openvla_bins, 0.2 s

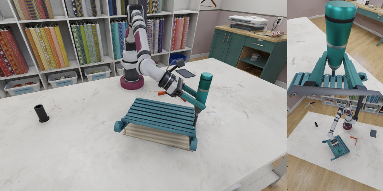R 215 26 569, 85 53 5, -29 54 -79, 38. Camera 564, 0 -83 -56

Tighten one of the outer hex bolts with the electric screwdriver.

129 129 128 128 128 128 0
